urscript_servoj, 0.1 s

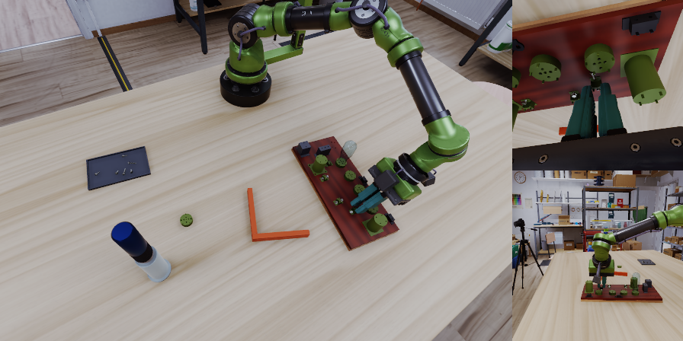R joints -34 65 -47 63 -12 85 77, 528 8 44, -8 -50 -86, 99 -17 0, 10. Camera 622 -380 588, -45 34 -83, 52 85 7
servoj([-0.5997, 1.1423, -0.8134, 1.0943, -0.2012, 1.4822, 1.3402])
rq_move(228)

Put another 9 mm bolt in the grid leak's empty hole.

servoj([-0.6002, 1.1388, -0.8146, 1.0941, -0.2040, 1.4864, 1.3373])
rq_move(226)
